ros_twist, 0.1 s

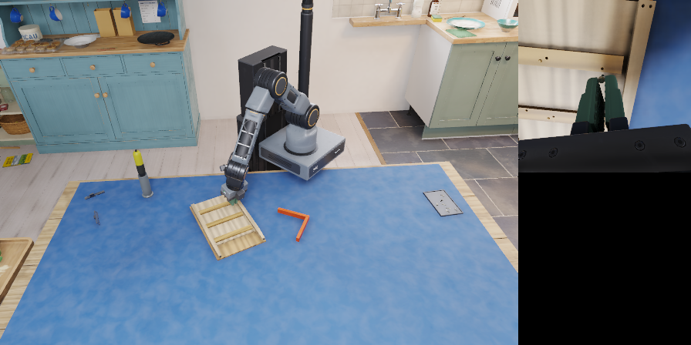R 32 -418 54, -26 3 -96, 11 99 0, 6. Base. Camera 910 -1187 1085, -54 58 -61, 74 67 -3

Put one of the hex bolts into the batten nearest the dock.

twist: {linear: {x: -0.002, y: -0.006, z: -0.030}, angular: {x: 0.00, y: 0.00, z: 0.00}}
gripper: {position: 0.000}
cmd_vel: {linear: {x: 0.000, y: 0.000}, angular: {z: 0.00}}
